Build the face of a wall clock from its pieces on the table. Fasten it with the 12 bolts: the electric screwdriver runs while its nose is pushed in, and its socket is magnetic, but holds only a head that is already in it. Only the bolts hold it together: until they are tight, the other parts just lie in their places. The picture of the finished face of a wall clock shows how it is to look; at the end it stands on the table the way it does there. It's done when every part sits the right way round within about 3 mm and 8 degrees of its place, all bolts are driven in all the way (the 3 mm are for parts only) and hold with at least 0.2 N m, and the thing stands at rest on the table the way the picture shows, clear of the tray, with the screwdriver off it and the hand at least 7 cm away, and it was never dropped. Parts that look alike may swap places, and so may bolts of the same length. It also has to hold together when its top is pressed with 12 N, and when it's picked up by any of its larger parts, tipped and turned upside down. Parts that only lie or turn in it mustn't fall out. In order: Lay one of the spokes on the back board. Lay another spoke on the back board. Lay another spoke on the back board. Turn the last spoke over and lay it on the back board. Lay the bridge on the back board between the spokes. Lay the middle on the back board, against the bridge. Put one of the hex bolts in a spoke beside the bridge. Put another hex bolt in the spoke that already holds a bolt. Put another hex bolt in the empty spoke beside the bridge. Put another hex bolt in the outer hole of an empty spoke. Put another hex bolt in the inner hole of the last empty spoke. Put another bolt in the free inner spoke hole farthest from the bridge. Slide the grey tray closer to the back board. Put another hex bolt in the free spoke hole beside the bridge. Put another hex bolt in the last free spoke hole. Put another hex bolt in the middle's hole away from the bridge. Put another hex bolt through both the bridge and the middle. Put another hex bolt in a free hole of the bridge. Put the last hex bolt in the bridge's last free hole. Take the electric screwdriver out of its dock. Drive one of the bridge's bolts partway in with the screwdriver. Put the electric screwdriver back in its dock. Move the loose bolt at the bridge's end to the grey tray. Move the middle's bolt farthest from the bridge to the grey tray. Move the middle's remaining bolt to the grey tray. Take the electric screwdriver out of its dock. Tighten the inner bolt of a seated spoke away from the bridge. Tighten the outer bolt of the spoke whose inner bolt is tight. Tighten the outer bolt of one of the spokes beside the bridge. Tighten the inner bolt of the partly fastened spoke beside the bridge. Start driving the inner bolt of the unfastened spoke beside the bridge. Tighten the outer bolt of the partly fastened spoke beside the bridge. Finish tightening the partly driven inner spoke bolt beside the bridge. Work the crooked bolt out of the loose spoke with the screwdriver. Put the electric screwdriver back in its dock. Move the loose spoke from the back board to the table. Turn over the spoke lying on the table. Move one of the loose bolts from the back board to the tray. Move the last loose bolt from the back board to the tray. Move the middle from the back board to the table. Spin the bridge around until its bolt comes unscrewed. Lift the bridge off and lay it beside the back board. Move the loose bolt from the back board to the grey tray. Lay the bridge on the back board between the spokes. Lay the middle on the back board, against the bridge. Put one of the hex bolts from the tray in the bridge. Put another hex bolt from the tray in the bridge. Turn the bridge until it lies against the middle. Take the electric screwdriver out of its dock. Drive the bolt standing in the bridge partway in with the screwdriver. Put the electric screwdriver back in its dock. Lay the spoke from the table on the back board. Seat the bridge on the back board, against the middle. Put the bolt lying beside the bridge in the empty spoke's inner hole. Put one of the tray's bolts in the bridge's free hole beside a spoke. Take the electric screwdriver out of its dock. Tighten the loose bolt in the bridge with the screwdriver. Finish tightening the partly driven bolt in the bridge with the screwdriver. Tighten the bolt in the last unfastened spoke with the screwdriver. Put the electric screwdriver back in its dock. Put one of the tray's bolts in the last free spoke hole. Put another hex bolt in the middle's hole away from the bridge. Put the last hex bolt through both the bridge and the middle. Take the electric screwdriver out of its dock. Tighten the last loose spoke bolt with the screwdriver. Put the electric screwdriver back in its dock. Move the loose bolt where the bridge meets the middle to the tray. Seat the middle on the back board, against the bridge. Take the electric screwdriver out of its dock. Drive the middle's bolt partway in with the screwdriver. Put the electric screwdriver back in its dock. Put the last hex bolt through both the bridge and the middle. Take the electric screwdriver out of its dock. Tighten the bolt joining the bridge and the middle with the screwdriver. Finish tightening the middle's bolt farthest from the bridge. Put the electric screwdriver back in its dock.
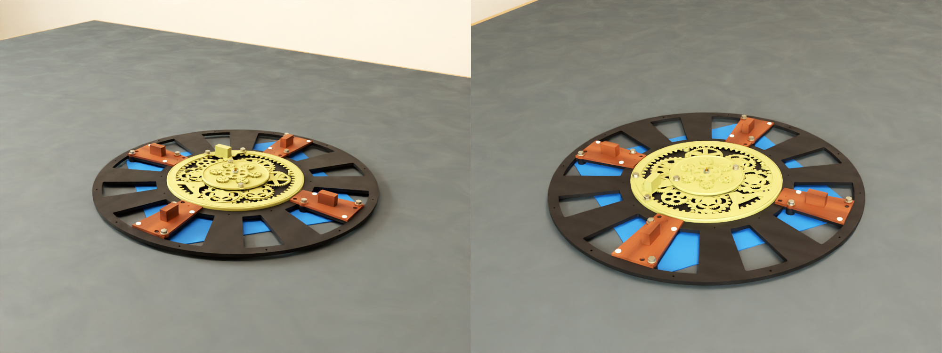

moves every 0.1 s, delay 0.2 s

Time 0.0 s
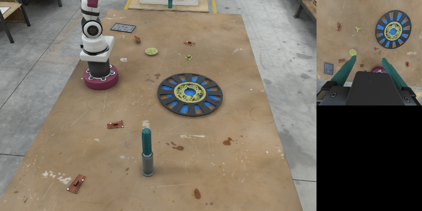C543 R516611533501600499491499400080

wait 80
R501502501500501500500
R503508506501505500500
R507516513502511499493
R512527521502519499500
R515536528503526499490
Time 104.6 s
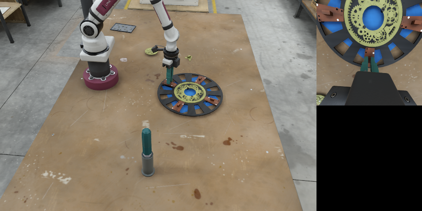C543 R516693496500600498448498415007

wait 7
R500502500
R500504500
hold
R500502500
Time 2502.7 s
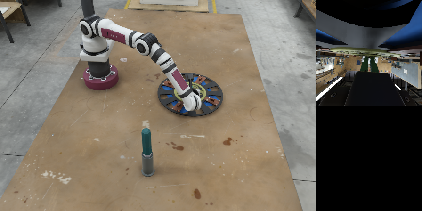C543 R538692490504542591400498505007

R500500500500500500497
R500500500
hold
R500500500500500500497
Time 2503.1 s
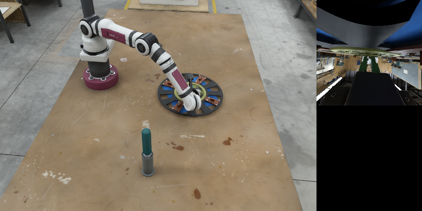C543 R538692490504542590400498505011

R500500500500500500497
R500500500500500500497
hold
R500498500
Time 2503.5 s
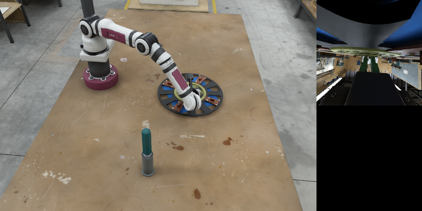C543 R538692490504543590400499505012

R500496500
R500493500
R500491500
R500490500
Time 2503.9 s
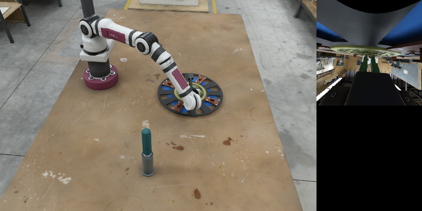C543 R538692490504543590400499505010

R500491500
R500494500
R500497500500500500516
hold
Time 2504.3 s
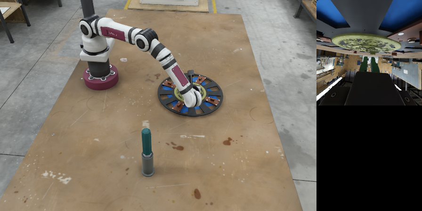C543 R538688490504543590400499505010

hold
hold
hold
hold
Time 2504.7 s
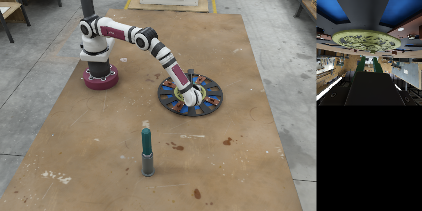C543 R538687490504543590400499505026

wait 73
R499498499
R498495495498500500500
R494491487495500500500
R489485475490500501500
R484482464485499502507
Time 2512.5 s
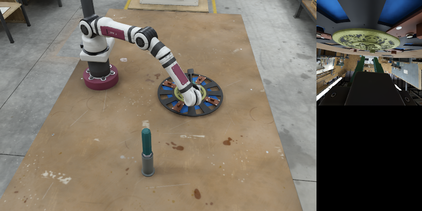C543 R538686489504544590400499505026

R482481457481499502500
R480481454480499502500
R480481451480500502500
R480481450480500502507
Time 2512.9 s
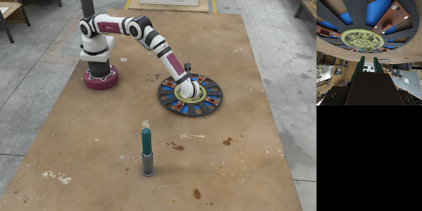C543 R532679475504560580400499506026

R479481450480499502500
R478480451480499503500
R479481450479499503500
R480481450479500502507
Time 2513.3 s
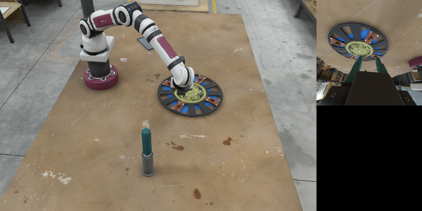C543 R524671455503580560400499506040

R479480450479500502500
R479479451479500502500
R478478451479500502500
R477478450479500503507
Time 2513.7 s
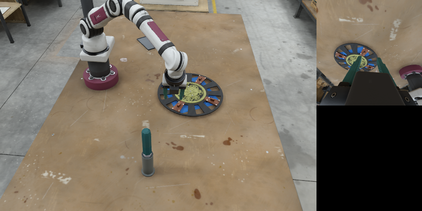C543 R516662434501594534400499507047

R476478449480500503500
R476478448479500502500
R477478448479499502500
R478478448479500502508
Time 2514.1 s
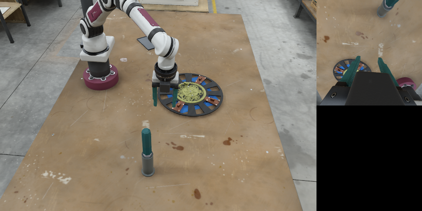C543 R508654417499600510400498507054

R479477450480500502500
R482479456482500502500
R487483468486500502500
R492489480490500501500
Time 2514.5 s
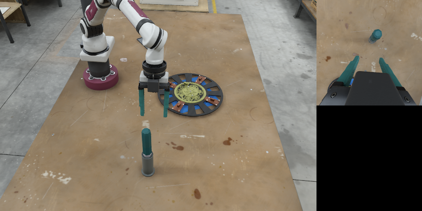C543 R498644393497598478400499508062

hold
R499499497
hold
hold
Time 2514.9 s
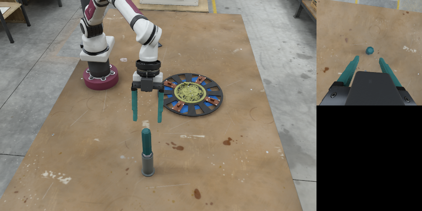C543 R494639384496594465400499508062

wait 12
R500502499
R500509496500498500500
R500517493500495500489
R499529489500492500500
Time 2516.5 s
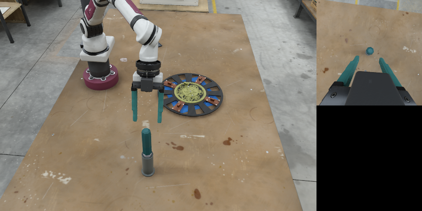C543 R494639383496593464400499508062

R498536487500490500485
R498538486500490499500
R499535486500492499500
R499528489500495500500
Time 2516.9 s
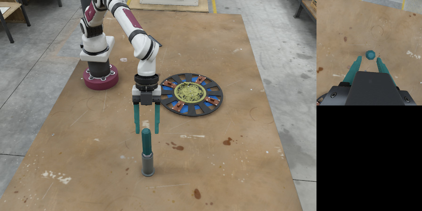C543 R494650379500594465400499497046

R500521492
R501512495
R500506497499500499460
R500503499499500499460
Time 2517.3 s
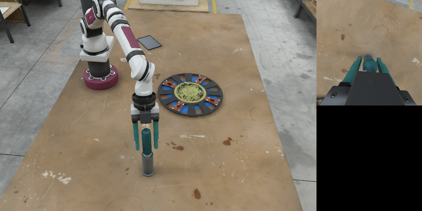C543 R493663375503594465401499489046

R500501500500500500460
R500500500500500500460
R500500500500500500471
hold
